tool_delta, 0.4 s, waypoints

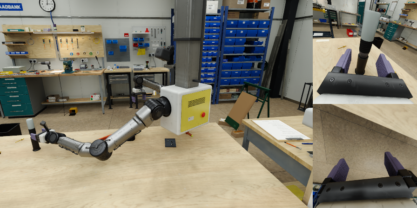R -155 461 1514, 0 100 0, -79 0 -61, 94. L -778 556 1069, -93 0 38, 38 0 93, 65. Base. Camera 689, 0 32 95, 100 1 0

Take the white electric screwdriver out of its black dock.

R500500500 L499501567500500500482 B500500500
